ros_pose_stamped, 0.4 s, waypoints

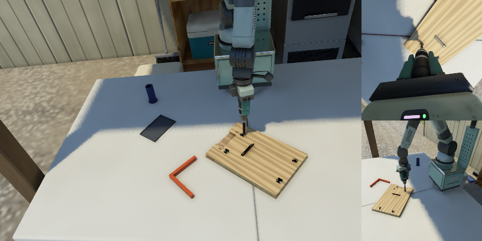R 369 -18 926, 0 0 -100, 97 23 0, 36. Camera 1205 -51 1654, -72 -19 -67, -10 98 -16
pose: {position: {x: 0.3689, y: -0.0177, z: 0.9257}, orientation: {x: 0.619, y: 0.786, z: 0.002, w: 0.001}}
gripper: {position: 0.0356}

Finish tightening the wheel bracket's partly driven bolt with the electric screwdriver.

pose: {position: {x: 0.3637, y: -0.0282, z: 0.9252}, orientation: {x: 0.619, y: 0.786, z: 0.002, w: 0.001}}
gripper: {position: 0.0000}
